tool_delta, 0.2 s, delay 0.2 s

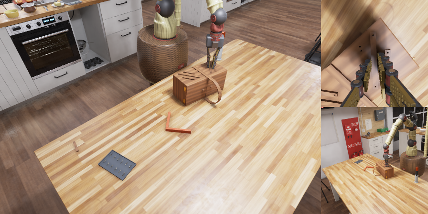R 285 654 1094, -1 100 0, 99 1 -13, 15. Base. Camera 1587, -2 67 74, 100 2 0

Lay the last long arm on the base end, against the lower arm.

R500500501500500500511 B500500500
